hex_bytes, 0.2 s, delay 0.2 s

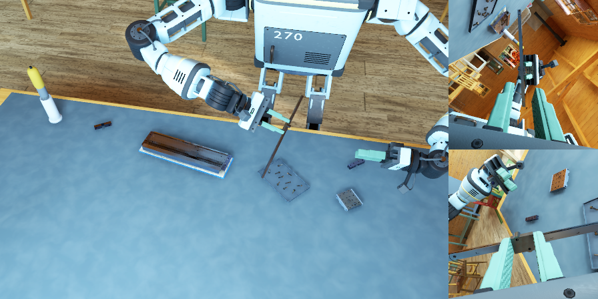R 167 828 795, 90 40 -19, -43 68 -59, 26. L 392 866 713, -98 0 20, -10 -87 -49, 23. Base. Camera 1013, -1 76 65, 100 1 0

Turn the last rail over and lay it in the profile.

74594B6425D66E89CBFD3800800800800800800C97800800800
